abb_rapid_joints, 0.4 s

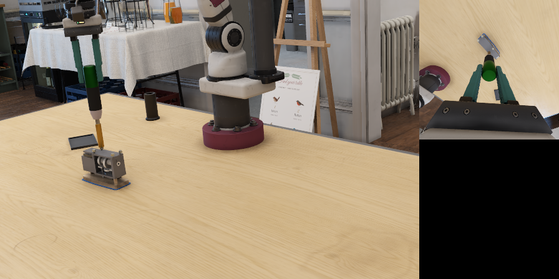R joints 6 17 92 -24 83 100, 390 -46 258, 0 -1 -100, 77 -64 0, 30. Camera 1064 1154 505, -62 -73 -30, -74 66 -9
MoveAbsJ [6.4,17.4,92.3,-24.4,83.4,99.6], vmax, fine, tool0;
g_MoveTo 30.4;

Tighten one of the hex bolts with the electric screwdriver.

MoveAbsJ [7.3,17.6,92.2,-23.7,83.4,98.5], vmax, fine, tool0;
g_MoveTo 0.0;
